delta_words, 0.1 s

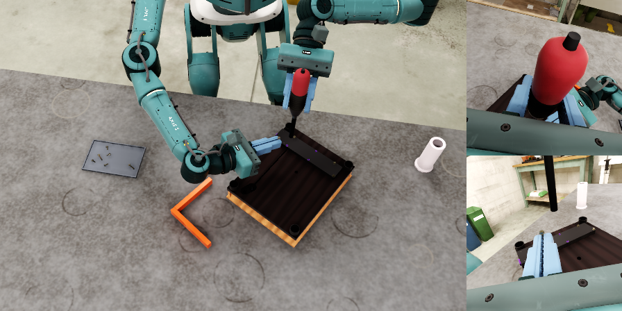R 104 941 641, 88 17 43, 45 -7 -89, 2. L 136 775 622, -19 50 -85, -98 0 22, 34. Base. Camera 1830, 0 84 54, 100 0 0

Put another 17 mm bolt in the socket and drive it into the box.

R right 23 up 6 near 4 tipaway 5 cw 5 tipright 2 close 2 L right 1 down 4 close 24 B500500500
